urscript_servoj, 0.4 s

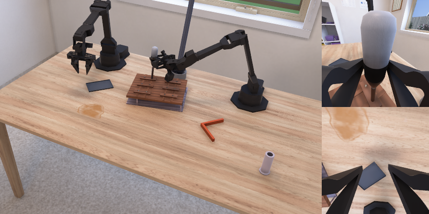R joints 11 8 93 0 79 0, 448 -396 155, 0 0 -100, 19 -98 0, 48. L joints 61 21 98 100 50 60, 194 -90 201, -35 -91 -20, -93 37 -3, 36. Camera 1721 614 1085, -74 -31 -59, -42 91 4
servoj([0.1907, 0.1414, 1.6220, -0.0030, 1.3818, 0.0020]) # right
rq_move(69) # right
servoj([1.0662, 0.3695, 1.7030, 1.7387, 0.8659, 1.0527]) # left
rq_move(116) # left

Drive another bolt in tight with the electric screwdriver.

rq_move(70) # right
servoj([1.0680, 0.3517, 1.6707, 1.7032, 0.8544, 1.1095]) # left
rq_move(155) # left
